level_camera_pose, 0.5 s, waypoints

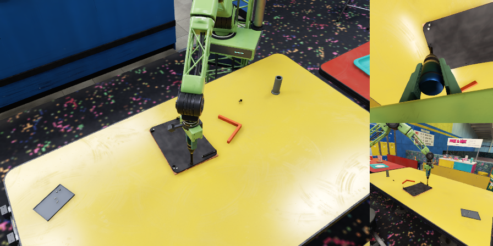R -3 1057 849, 0 100 0, -45 0 89, 36. Base. Camera 1971, -2 73 68, 100 3 0
R499764462500600500455500589036 B500500500

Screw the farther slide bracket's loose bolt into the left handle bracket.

R499765462500600500455500589000
